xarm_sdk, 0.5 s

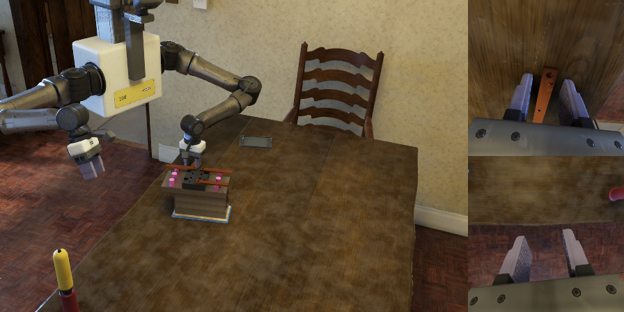R 445 -460 262, 41 0 -91, 49 -84 22, 44. L 344 65 15, 0 0 -100, -95 -30 0, 36. Base. Camera 1516 -1132 1046, -54 67 -51, 77 64 4
right.set_servo_cartesian([444.6, -459.5, 261.6, 166.5, -20.2, 34.9])
right.set_gripper_position(394)
left.set_servo_cartesian([344.2, 65.0, 15.2, 179.8, 0.0, -72.3])
left.set_gripper_position(329)
base.move(0.0, 0.0, 0.0)

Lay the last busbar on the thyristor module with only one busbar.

right.set_servo_cartesian([444.8, -459.4, 261.9, 166.5, -20.2, 34.9])
left.set_servo_cartesian([344.7, 64.5, 14.3, 179.8, -0.1, -72.2])
left.set_gripper_position(73)
